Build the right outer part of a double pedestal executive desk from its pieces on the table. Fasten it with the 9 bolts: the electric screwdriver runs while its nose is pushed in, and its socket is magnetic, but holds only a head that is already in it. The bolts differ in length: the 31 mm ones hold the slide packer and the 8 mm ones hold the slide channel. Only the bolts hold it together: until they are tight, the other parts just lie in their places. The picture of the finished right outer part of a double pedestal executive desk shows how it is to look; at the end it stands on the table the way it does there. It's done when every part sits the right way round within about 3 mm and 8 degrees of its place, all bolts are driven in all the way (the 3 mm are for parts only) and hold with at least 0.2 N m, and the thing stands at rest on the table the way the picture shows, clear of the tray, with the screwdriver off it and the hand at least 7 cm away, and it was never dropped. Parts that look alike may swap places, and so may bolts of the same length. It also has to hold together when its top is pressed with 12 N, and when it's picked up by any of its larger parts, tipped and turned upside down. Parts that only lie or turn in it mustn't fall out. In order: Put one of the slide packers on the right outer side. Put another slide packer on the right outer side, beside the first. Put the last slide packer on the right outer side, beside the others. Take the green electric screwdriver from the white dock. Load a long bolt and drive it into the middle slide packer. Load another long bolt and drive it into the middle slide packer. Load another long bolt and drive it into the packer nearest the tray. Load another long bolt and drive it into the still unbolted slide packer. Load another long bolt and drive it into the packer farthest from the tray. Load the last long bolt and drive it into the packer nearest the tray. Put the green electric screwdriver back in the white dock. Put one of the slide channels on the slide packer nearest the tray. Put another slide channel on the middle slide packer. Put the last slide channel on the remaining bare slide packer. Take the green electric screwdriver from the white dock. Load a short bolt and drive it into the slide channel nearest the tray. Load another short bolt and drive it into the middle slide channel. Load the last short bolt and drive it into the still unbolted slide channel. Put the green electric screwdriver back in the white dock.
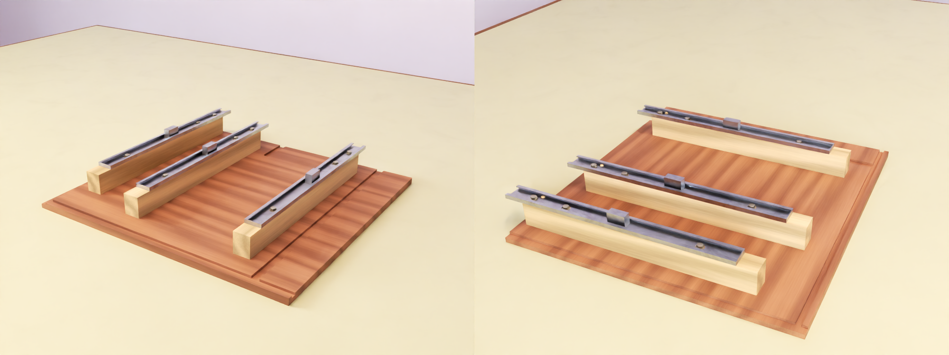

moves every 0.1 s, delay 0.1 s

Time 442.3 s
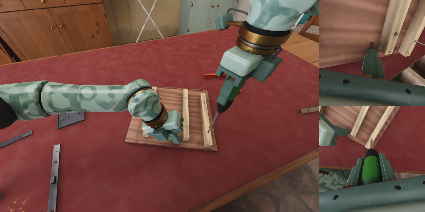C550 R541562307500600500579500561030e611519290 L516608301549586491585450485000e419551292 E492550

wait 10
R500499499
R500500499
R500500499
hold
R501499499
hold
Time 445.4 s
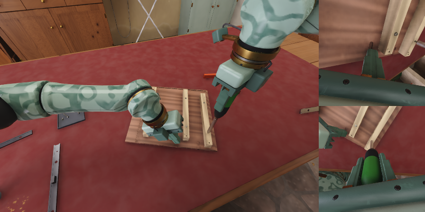C550 R541568307500600500579500561030e611522291 L516608301549586491585450485000e419551292 E492550

hold
R500499500
hold
hold
L500504499
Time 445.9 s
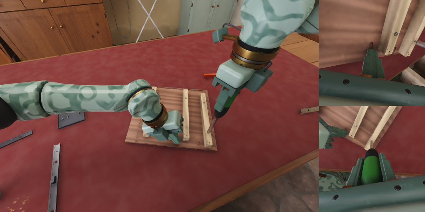C550 R541568307500600500579500561030e611522291 L516608301550586491585450485000e419551292 E492550

hold
hold
hold
hold
L500503499
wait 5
R500501500
R500502500
R500503500
R500503500
R500503500
R500503500 L500504499
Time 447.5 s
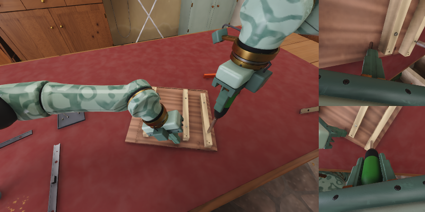C550 R541568307500600500579500561030e611522291 L516608301549586491585450485000e419551292 E492550

R500503500
R500503500 L500503499
R500504500
hold
hold
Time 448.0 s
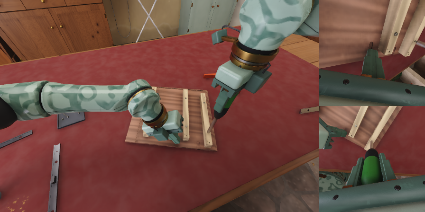C550 R541569307500600500579500561030e611523291 L516608301550586491585450485000e419551292 E492550

hold
R500503500
hold
R500504500
hold
